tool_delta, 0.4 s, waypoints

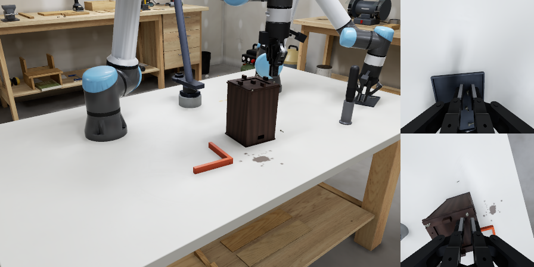R 238 295 1141, -1 100 0, 20 0 -98, 11. L 715 512 1507, -10 99 7, -79 -12 60, 13. Camera 544, 0 42 91, 100 0 0

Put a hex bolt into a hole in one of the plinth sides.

R500500500500500500500 L501500496501498498499
